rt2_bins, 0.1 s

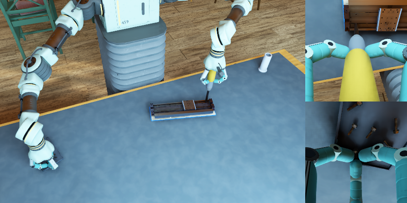R 548 -536 3, 1 0 -100, -8 100 0, 6, tips 0 -12 133, 11 6 133, -8 4 129. L 482 238 164, 1 -2 -100, 26 -97 2, 24, tips 0 22 132, 16 -9 132, -16 -9 132. Base. Camera 1218 -331 986, -63 24 -73, 36 93 0

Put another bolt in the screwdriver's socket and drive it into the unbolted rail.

0 128 128 128 128 128 128 254 128 130 128 125 126 128 130 127 128 128 128 128 128 128 128 238 128 128 128 128 128 128 128 128 128 128 128 128
